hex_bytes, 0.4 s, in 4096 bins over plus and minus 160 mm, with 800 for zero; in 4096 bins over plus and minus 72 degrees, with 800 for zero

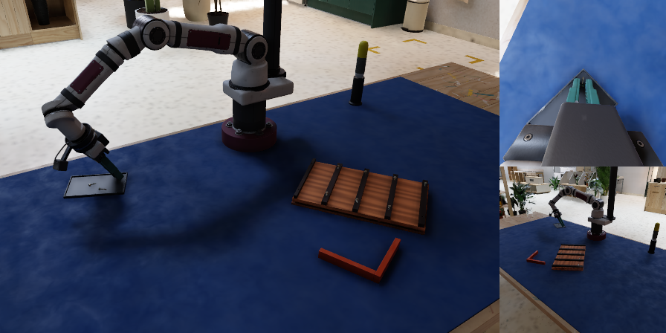R -349 635 982, 31 88 36, 75 1 -66, 10. Camera 653, 0 53 85, 100 -1 0

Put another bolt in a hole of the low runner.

800800800800800800FFD
